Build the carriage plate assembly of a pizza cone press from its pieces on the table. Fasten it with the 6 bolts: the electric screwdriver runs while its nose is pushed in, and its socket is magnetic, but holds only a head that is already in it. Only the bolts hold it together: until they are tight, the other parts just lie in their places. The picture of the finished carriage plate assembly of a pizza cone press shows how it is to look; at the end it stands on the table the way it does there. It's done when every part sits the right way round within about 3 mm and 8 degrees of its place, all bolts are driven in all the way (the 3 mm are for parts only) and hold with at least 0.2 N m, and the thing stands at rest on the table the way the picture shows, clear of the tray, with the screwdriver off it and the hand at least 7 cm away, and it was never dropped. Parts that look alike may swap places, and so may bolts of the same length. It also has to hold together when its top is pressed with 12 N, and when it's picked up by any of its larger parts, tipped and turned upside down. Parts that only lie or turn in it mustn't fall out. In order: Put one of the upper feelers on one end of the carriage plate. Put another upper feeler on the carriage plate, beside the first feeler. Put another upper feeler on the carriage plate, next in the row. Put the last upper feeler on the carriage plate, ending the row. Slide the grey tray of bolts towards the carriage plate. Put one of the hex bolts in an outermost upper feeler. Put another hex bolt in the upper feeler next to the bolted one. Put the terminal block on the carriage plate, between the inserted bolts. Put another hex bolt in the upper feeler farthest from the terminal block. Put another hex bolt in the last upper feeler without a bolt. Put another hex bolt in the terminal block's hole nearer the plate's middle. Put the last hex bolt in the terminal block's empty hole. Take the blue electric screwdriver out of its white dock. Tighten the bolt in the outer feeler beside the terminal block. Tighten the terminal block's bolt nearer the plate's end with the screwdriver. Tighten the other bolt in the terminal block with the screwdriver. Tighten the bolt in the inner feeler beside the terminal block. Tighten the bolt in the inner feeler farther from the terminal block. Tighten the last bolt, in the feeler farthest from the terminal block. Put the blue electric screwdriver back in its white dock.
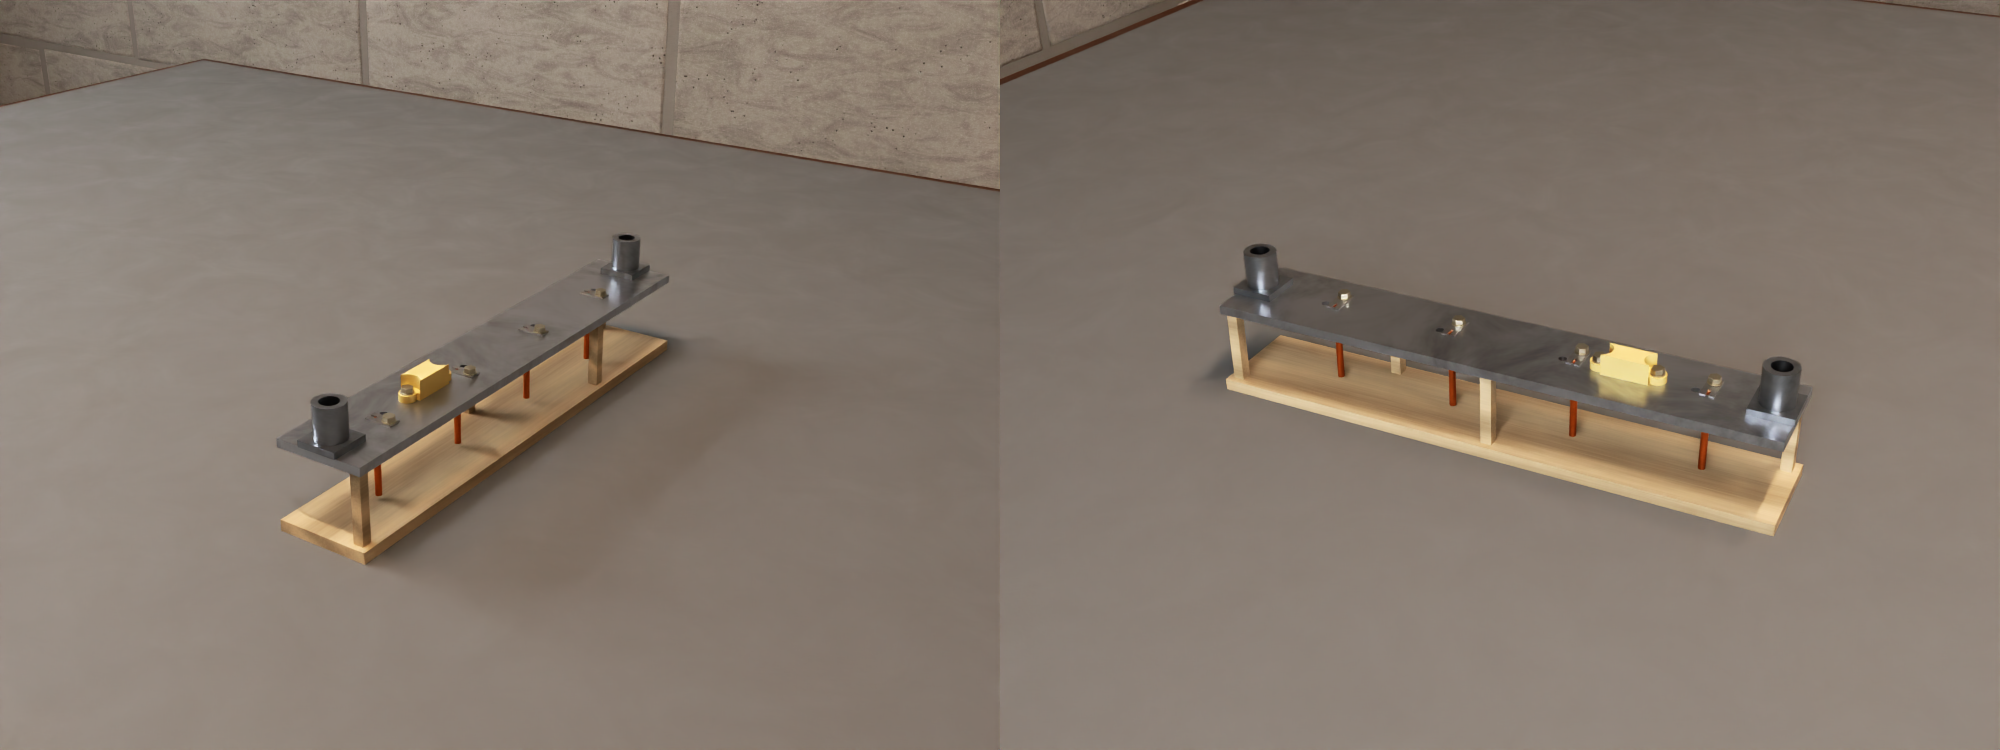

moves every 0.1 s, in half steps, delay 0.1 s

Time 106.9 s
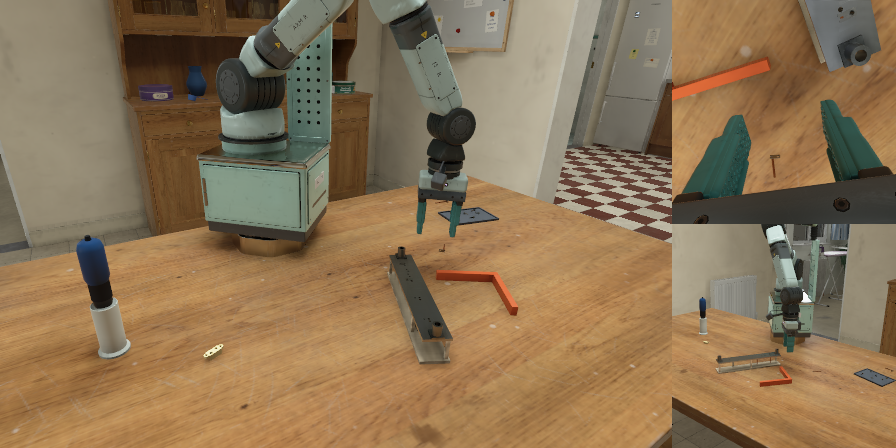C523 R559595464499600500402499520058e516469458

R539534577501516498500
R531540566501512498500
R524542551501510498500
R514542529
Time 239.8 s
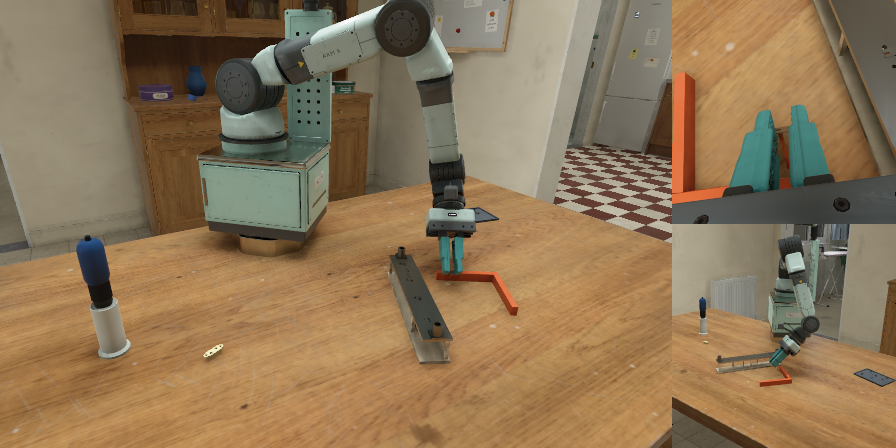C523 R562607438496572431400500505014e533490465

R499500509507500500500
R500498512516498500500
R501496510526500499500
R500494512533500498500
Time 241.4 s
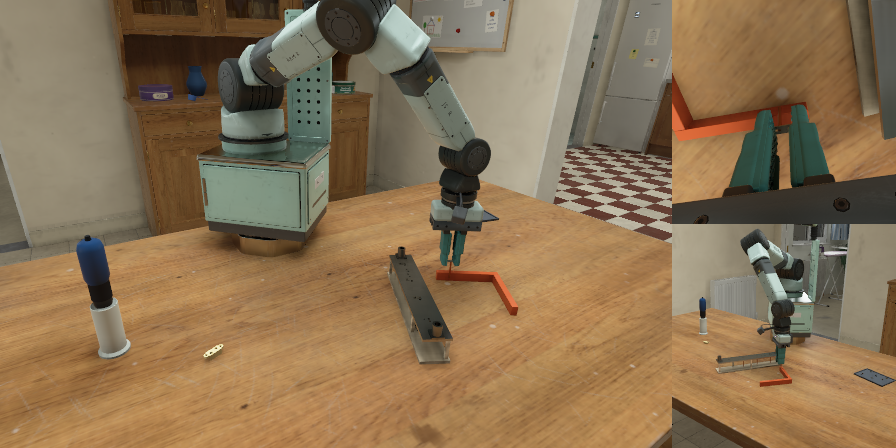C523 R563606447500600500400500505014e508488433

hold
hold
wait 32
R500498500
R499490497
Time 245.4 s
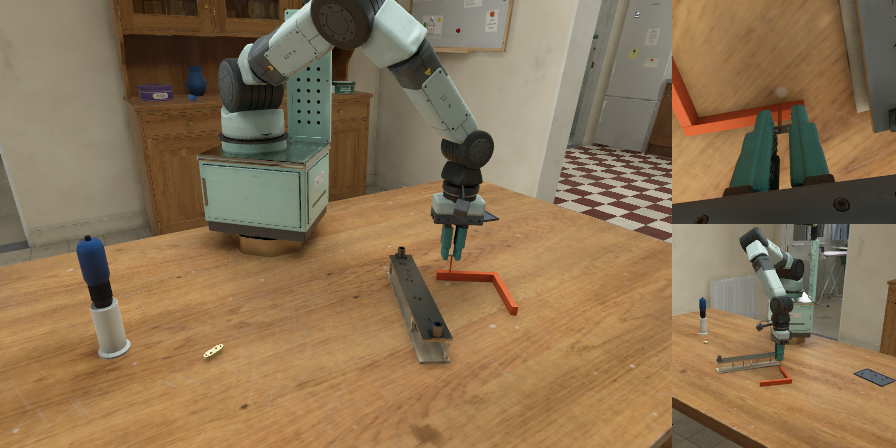C523 R562599444498600500400498505014e505485433

R484460440500496521500
R478466421498494527500
R474474409498494531500
R469482401498494536500
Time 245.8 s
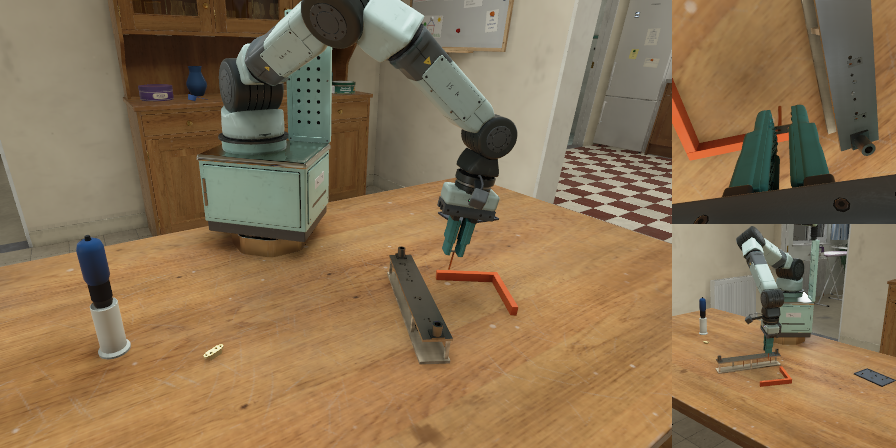C523 R558592429480598500402480501014e503487430

R470488404496492535500
R469494409496492532500e520550493
R469498413496492530500
R470506423496494528500
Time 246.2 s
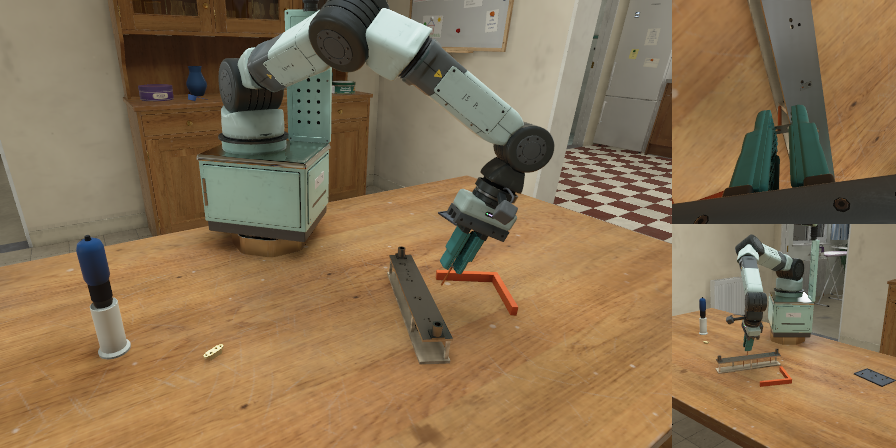C523 R551590409457590497410457496014e507497428

R475510435496494523500
R479516449496496519500
R484520463498496512500
R491522479498498508500
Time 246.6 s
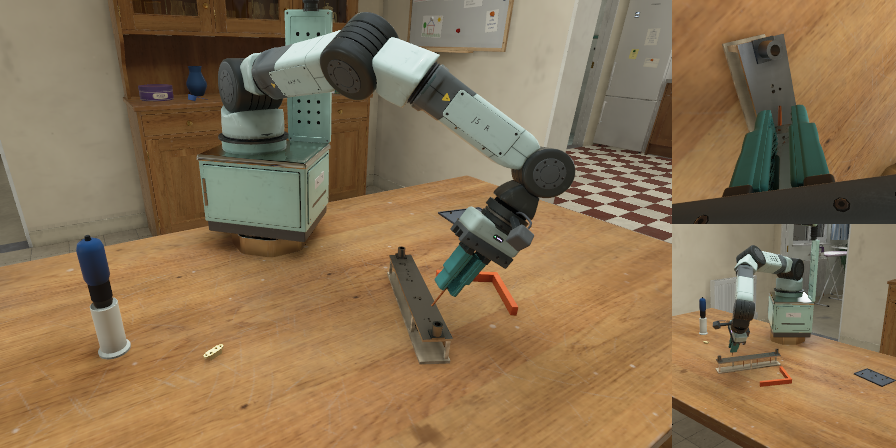C523 R546593398445583494417445494014e511506429

R500518493
R500512500
R500504500
hold
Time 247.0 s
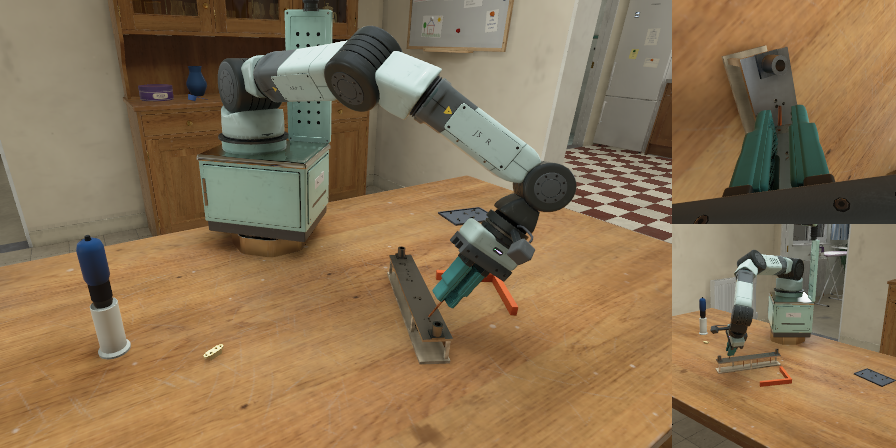C523 R546596397444583493418444494014e512509429

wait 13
R500502500
R501504503
R501506503
R500506500
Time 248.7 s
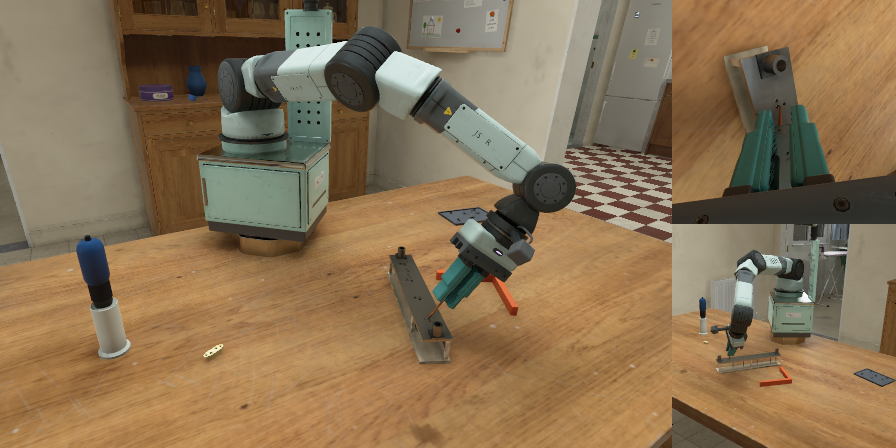C523 R546596397444583493418444494014e513510429

R499506497
R500506500
R498502499
R497500501
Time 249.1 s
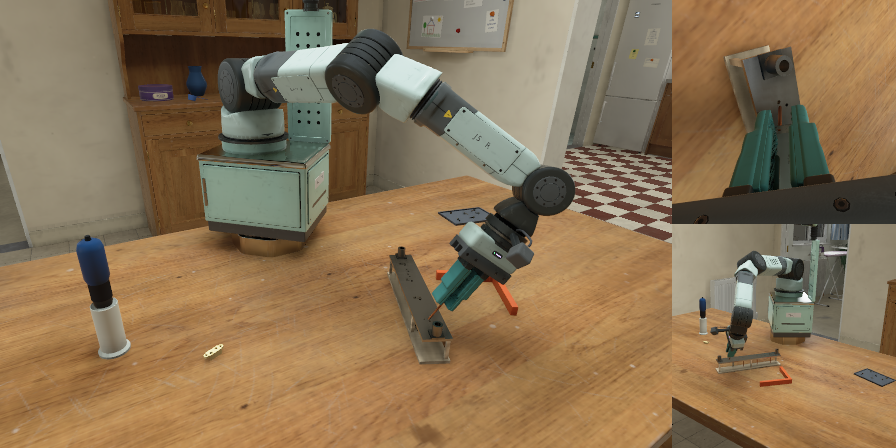C523 R546597397444582493418443494014e513510429

R497502501
hold
R498502499
hold
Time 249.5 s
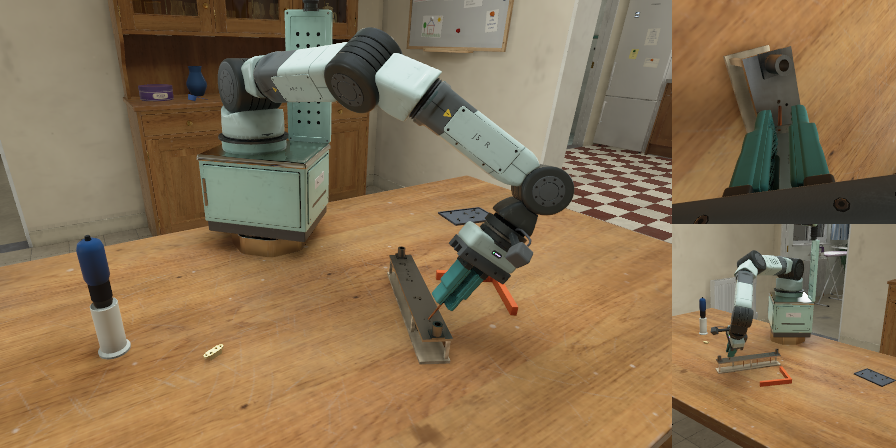C523 R546597397444583493417444494014e512510429

hold
R500502500
R502502501
R500502500500500496500
R497502501502500488500
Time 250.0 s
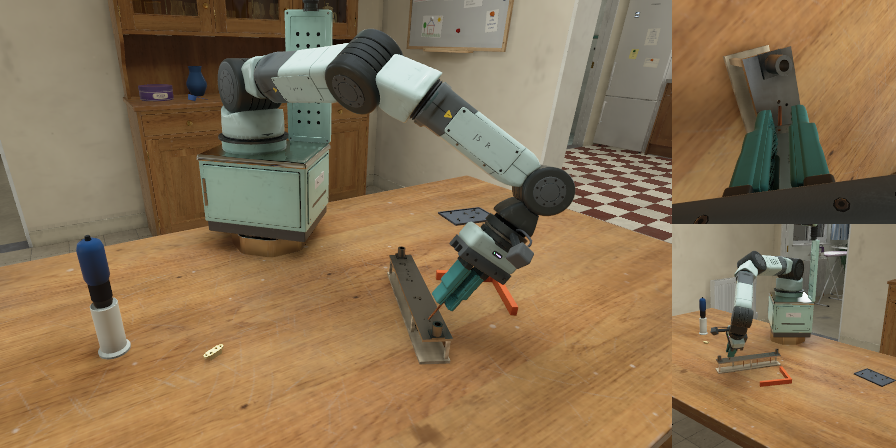C523 R546597397445583493417444494014e512510429

R496500500504500481500
R494500499505502480500
R494500499505502480500
R494500499504502481500
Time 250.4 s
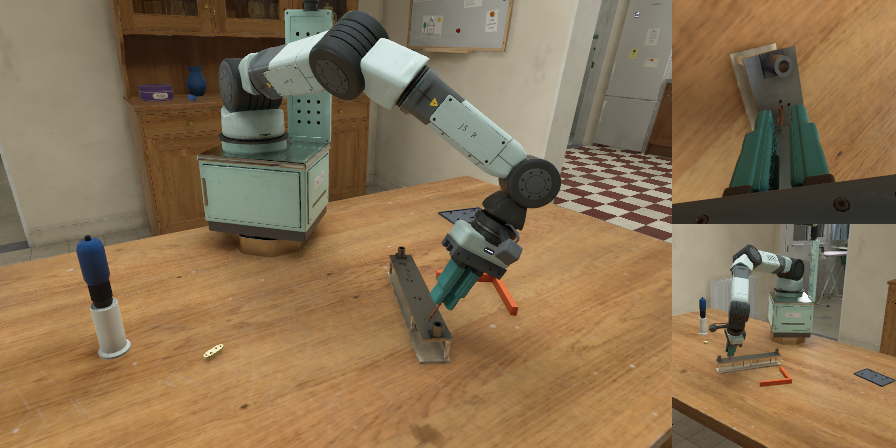C523 R545597397459591496409459494014e504503425

R494500499503500483500
R491500499501500482500
R491500499502500480500
R491500499502500480500
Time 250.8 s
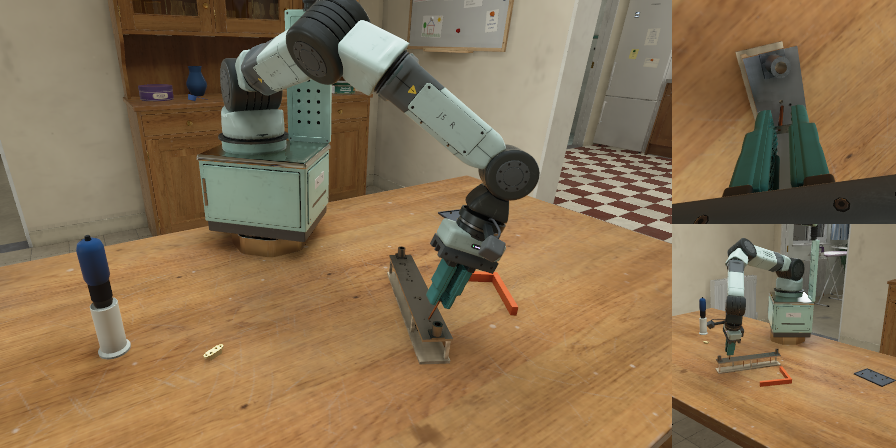C523 R544597397471596497405471493014e496497421

R491500499501500482500
R493500500501500482500
R491500499501500482500
R494500499501500482500
